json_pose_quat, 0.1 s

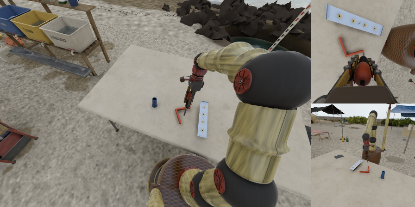R 492 55 220, -29 3 -96, -94 -17 28, 31. Base. Camera 46 203 874, 52 8 -85, 16 -99 0
{"arm": {"position": [0.492, 0.055, 0.220], "rotation": [0.084, 0.754, -0.640, -0.121], "gripper": 0.031}, "base": [0.000, 0.000, 0.000]}

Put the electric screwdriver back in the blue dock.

{"arm": {"position": [0.507, 0.103, 0.227], "rotation": [0.063, 0.758, -0.642, -0.097], "gripper": 0.015}}
